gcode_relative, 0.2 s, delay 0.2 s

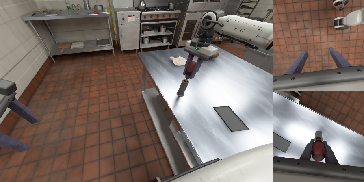R 514 -455 163, 0 0 -100, 98 22 0, 36. L 400 271 169, 0 0 -100, -100 -1 0, 86. Base. Head -18 45. Camera 148 -26 513, 67 -22 -71, -31 -95 0

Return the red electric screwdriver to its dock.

T1 G91 G1 X0.0 Y0.0 Z0.0 A0.0 B0.0 C0.0 S25.7
